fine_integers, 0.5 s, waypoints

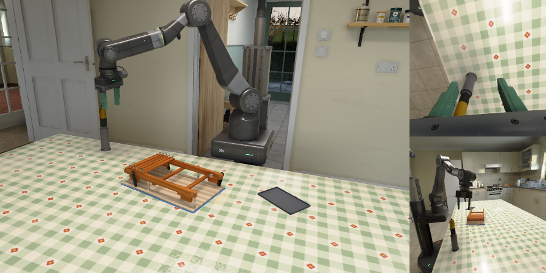R 392 -493 243, -12 -8 -99, 99 -13 -11, 60. Base. Camera 1383 274 504, -90 -32 -31, -34 94 3
39240,-49294,24252,-23348,-20642,2212,6020,0,0,0

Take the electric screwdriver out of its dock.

31376,-60365,25587,-22209,-22131,-24,6020,0,-12,-1
